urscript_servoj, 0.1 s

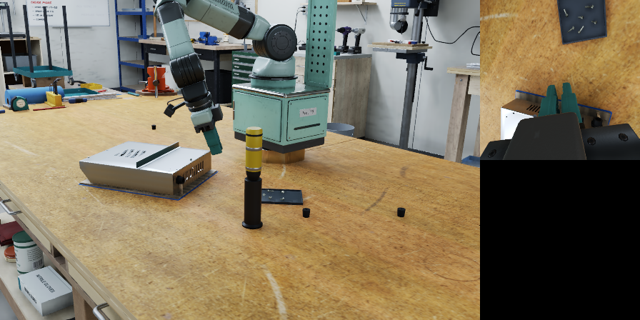R joints 18 63 54 107 -44 56 -80, 366 144 880, -34 7 -94, 65 74 -18, 10. Camera 1094 1133 1217, -61 -74 -29, -78 63 1
servoj([0.3179, 1.1066, 0.9381, 1.8626, -0.7712, 0.9726, -1.3973])
rq_move(227)

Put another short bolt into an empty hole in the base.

servoj([0.2653, 1.2219, 0.9906, 1.7345, -0.7246, 1.1329, -1.6021])
